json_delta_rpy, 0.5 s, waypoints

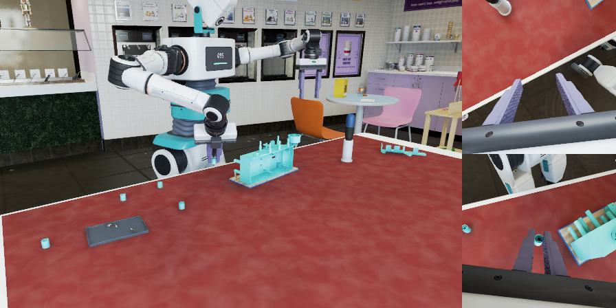R 333 -329 107, -40 49 -78, 77 63 0, 16. L 450 280 259, 0 0 -100, -69 -72 0, 66. Base. Camera 960 -1222 462, -51 81 -30, 85 53 -1

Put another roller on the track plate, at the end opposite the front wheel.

{"right": {"position": {"x": 64.1, "y": 121.7, "z": 52.6}, "rotation": {"roll": -3.9, "pitch": -3.0, "yaw": 3.6}, "grip": 0.00}, "left": {"position": {"x": -0.2, "y": 0.1, "z": -0.3}}, "base": {"forward": 0.0, "left": -0.1, "turn_left": 0.0}}
